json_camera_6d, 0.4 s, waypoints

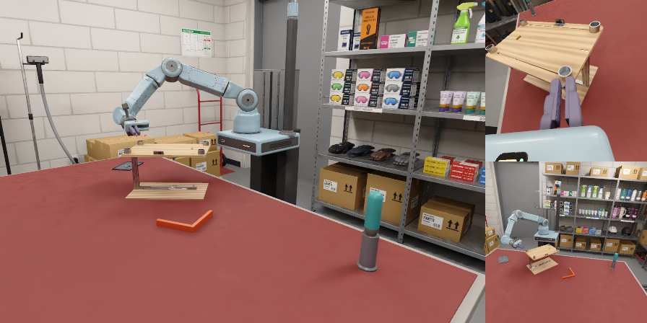R -459 -123 1346, 52 48 -71, -84 13 -52, 7. Base. Camera 450, 1 -97 -26
{"arm": {"position": [-0.459, -0.123, 1.346], "rotation": [0.156, -0.867, -0.473, -0.843, 0.134, -0.522], "gripper": 0.007}, "base": [0.000, 0.000, 0.000]}

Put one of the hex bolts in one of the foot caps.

{"arm": {"position": [-0.450, -0.120, 1.334], "rotation": [0.155, -0.865, -0.478, -0.840, 0.139, -0.525], "gripper": 0.008}, "base": [0.000, 0.000, 0.000]}
